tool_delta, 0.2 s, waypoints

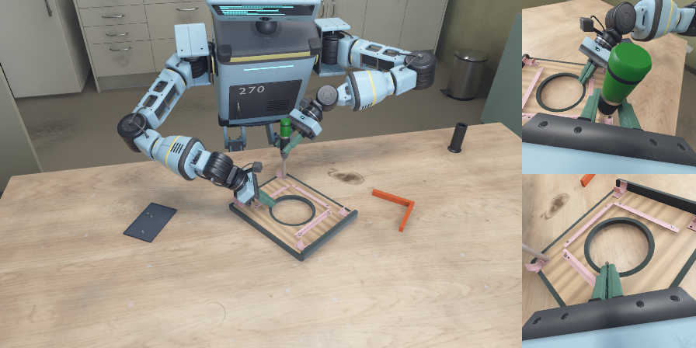R 20 840 969, 72 69 6, 9 -1 -100, 2. L 61 721 1097, -68 55 -49, -58 1 81, 31. Base. Camera 876, -1 60 80, 100 1 0

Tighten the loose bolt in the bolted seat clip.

R497500501500499500498 L496499503500500499469 B500500500
